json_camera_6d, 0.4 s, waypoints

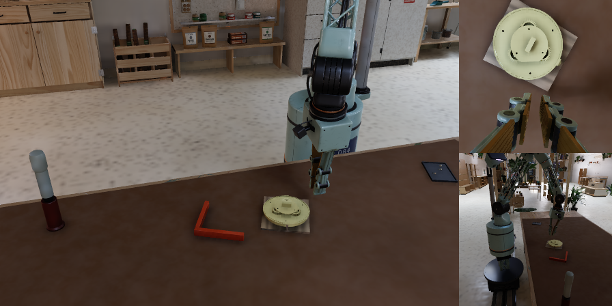R 246 87 1162, 4 78 63, -21 -61 77, 17. Base. Camera 736, 0 -87 -49
{"arm": {"position": [0.246, 0.087, 1.162], "rotation": [-0.977, 0.159, -0.143, -0.211, -0.606, 0.767], "gripper": 0.017}, "base": [0.000, 0.000, 0.000]}

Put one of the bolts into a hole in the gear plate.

{"arm": {"position": [0.335, 0.073, 1.197], "rotation": [-0.822, 0.464, -0.331, -0.568, -0.620, 0.541], "gripper": 0.017}, "base": [0.000, 0.000, 0.000]}
